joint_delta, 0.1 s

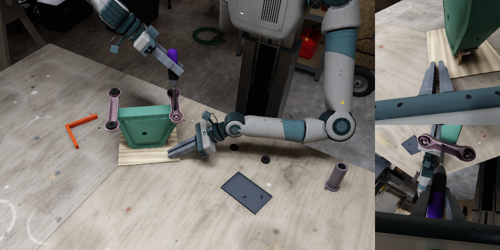R joints 81 50 -77 108 -53 71 -79, 501 -106 328, -29 67 -68, -78 -58 -24, 33. L joints 33 25 -67 101 -155 35 18, 598 -77 22, 50 -69 -53, -81 -59 0, 8. Torso joints 747. Base. Camera 1266 411 976, -61 -38 -70, -53 84 0

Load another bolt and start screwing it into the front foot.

R487517503517494490482467 L505491484475512525498501 T498 B500500500
